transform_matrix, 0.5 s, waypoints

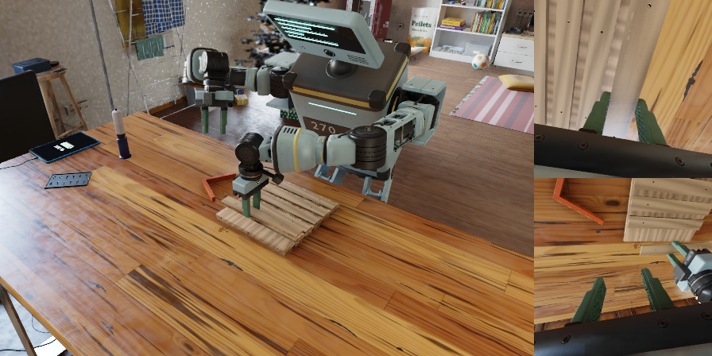R 437 -280 269, 35 21 -91, -24 96 13, 51. L 526 -72 98, -1 0 -100, 100 -5 -1, 35. Base. Camera 1317 510 818, -71 -47 -53, -56 83 1
right matrix: -0.906 -0.241 0.347 0.437 -0.176 0.962 0.210 -0.280 -0.384 0.130 -0.914 0.269; gripper: 0.051
left matrix: 0.047 0.999 -0.011 0.526 0.999 -0.047 -0.004 -0.072 -0.004 -0.011 -1.000 0.098; gripper: 0.035
base: 0.000 0.000 0.000

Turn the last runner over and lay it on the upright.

right matrix: -0.908 -0.241 0.344 0.437 -0.172 0.960 0.220 -0.278 -0.383 0.140 -0.913 0.270
left matrix: 0.046 0.999 -0.010 0.526 0.999 -0.046 -0.007 -0.070 -0.007 -0.010 -1.000 0.098; gripper: 0.026
base: -0.006 -0.026 -0.058
